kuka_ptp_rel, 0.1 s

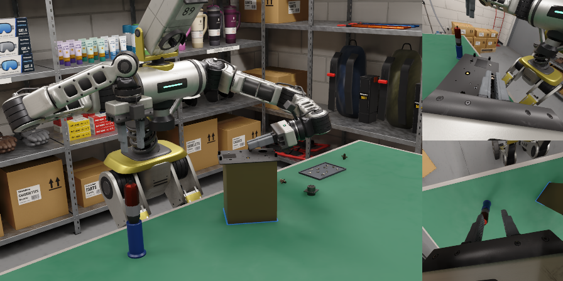R joints 93 72 -66 122 -74 112 -127, 331 -300 1032, 0 0 -100, 0 100 0, 38. L joints 68 35 -71 76 -34 89 -89, 409 55 967, -57 -78 -26, -81 59 0, 8. Torso joints 361. Base. Camera 1397 -947 1420, -73 62 -30, 66 75 -4

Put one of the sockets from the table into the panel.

L: PTP_REL {A1 -0.15, A2 -0.03, A3 -0.03, A4 -0.08, A5 -0.09, A6 -0.01, A7 -0.17}
L: GRIP(0.0)
